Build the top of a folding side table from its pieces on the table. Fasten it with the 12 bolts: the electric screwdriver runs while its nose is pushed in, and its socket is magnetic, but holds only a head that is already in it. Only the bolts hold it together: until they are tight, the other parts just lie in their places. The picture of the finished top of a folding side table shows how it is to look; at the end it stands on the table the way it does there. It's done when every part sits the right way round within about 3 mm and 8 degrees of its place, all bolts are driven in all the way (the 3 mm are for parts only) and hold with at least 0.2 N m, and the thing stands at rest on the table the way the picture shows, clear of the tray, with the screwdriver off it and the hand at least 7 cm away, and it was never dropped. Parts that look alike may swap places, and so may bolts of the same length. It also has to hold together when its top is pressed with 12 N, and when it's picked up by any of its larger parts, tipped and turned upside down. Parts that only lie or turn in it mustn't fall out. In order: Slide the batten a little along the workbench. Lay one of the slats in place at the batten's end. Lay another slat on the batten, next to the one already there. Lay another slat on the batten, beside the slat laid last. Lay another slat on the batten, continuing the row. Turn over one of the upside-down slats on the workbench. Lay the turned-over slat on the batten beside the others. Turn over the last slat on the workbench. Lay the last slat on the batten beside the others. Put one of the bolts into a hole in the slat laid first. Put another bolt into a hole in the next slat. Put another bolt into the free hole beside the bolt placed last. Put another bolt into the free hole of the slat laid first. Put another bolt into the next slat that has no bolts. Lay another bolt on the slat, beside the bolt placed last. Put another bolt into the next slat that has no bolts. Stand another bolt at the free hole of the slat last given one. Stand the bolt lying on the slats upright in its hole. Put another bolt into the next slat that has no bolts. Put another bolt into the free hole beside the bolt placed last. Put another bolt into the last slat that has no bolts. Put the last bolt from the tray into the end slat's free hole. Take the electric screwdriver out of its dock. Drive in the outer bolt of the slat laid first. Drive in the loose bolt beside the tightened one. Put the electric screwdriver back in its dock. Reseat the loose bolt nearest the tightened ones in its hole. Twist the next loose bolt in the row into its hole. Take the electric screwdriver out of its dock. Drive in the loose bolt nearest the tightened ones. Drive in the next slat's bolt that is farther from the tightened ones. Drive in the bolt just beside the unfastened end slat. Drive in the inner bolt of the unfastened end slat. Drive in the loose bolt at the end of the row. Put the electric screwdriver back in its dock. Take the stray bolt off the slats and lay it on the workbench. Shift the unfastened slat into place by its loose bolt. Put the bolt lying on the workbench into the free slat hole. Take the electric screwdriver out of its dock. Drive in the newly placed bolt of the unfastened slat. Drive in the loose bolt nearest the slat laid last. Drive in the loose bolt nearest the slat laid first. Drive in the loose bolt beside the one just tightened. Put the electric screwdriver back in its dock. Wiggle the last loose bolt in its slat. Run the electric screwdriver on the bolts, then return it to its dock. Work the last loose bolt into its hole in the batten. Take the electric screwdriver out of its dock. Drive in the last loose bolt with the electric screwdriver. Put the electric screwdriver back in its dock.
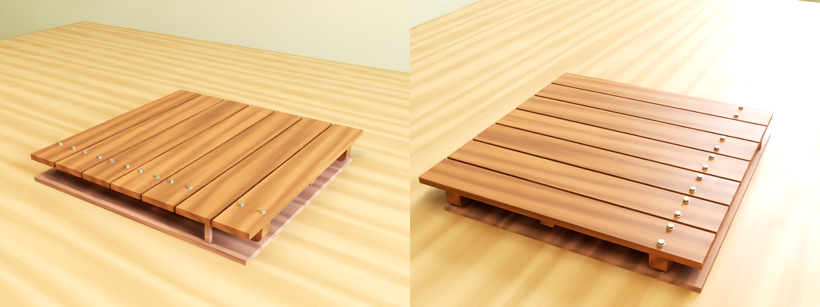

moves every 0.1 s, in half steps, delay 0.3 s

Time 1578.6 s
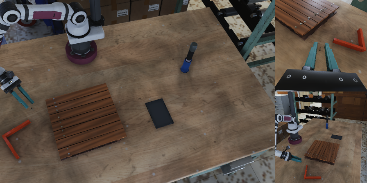C558 R399792404563553444436496423022

hold
hold
hold
hold
hold
hold
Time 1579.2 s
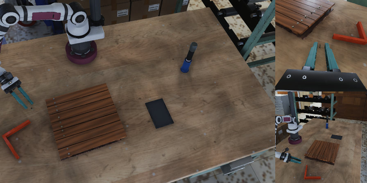C558 R398794404562552442432499427022

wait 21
R500502500500500500494
R502504498
R506506497500500500490
R509508496
R508512497
R504512497
R502512500
R500508500
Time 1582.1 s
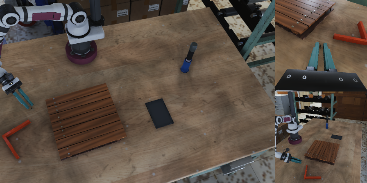C558 R400795403562552442432499427012

R500506500
hold
hold
R500500500500498500488
hold
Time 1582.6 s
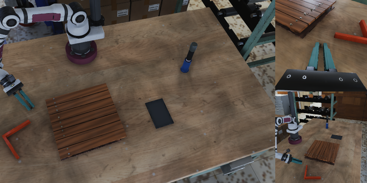C558 R400798403562552442432499427012

hold
hold
hold
hold
hold
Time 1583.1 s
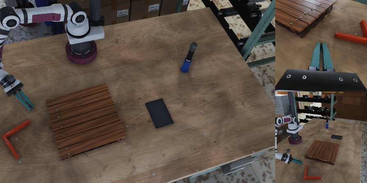C558 R400798403563552442433499426006

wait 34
R500494500
R502488500502500500500
R508482497506498499500
R517478493509494496500
R529472491517488495500
R539468491526484495500
R549470489536482498500
R555474488545482500500
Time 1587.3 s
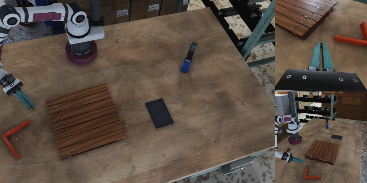C558 R403794402565555448435505424006

R555476490550484505500
R552480493552486509500
R546484496552490517500
R542488494549494524500
R536490496546498528500
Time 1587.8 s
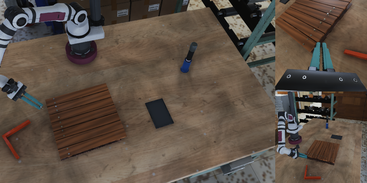C558 R416786400569570483446534423006

R530492495543502533500
R525494493539504538500
R523494492536506542500
R522496488531508545500
R520496484523510549500
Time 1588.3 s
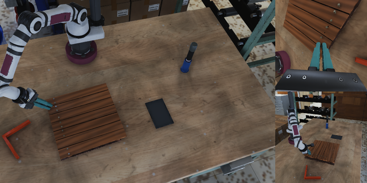C558 R426783399549585520437550440006

R517496483517512550500
R515498481512512547500
R513504481507512539500
R511510484502510532500
R508514486500506522500
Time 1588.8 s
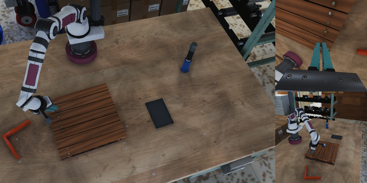C558 R431781396511592538414528457006

R505516493499502514500
R502514498499502506500
R502512500
hold
R500502500
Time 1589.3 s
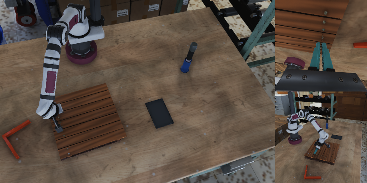C558 R434785393492591540407508463006

hold
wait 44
R500504498502500502500
R500506498
hold
R500504500
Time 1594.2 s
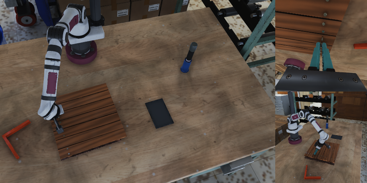C558 R434786393492591540407508464006

R500504502
R500504502
hold
R500504500
R500504500
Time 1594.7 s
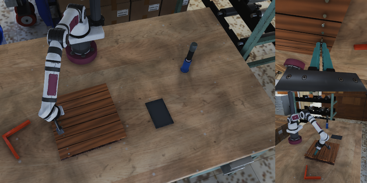C558 R434787393492591541407508464006

R500504500
hold
hold
hold
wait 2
R500506500
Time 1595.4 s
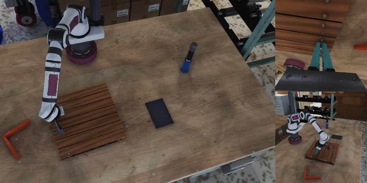C558 R434787393492591541407508464006

hold
hold
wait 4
R498506500
R498504500
hold
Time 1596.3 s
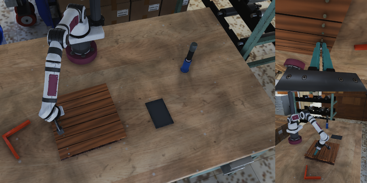C558 R434787393492591541407508464006

R498502502
hold
R498502502
hold
R500502500
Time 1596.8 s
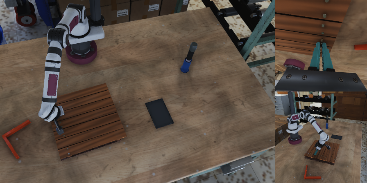C558 R434788393492591541407508464006

R500504500
hold
hold
hold
hold
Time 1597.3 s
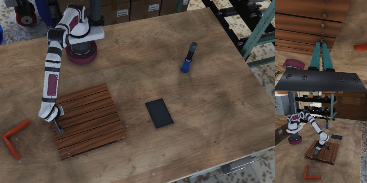C558 R434788393492591541407508464006

R500500500500500500515
R500500500500500500506
hold
hold
hold
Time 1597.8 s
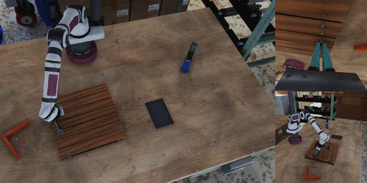C558 R433788393492591541407508464014

hold
hold
hold
hold
hold
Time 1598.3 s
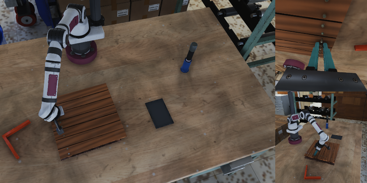C558 R433788393492591541407508464012

hold
hold
hold
hold
hold
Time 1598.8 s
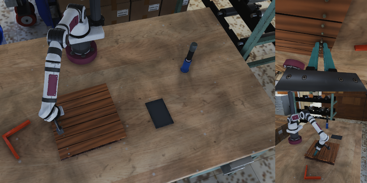C558 R434788393492591541407508464012

hold
hold
hold
hold
hold
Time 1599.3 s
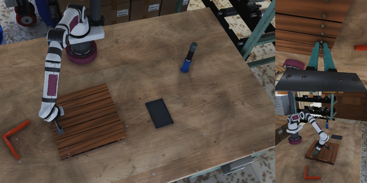C558 R434788393492591541407508464012

hold
hold
hold
hold
hold
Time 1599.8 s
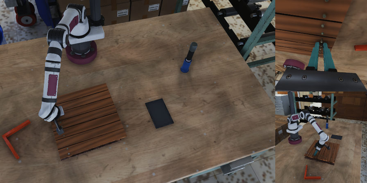C558 R433788393492591541407508464012

hold
hold
hold
hold
hold
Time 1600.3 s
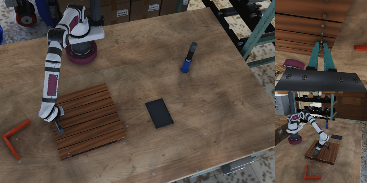C558 R433788393492591541407508464012

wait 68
R500498500
R500492500
R506486499500498498500
R514482498499496496504
R530482497501492492500
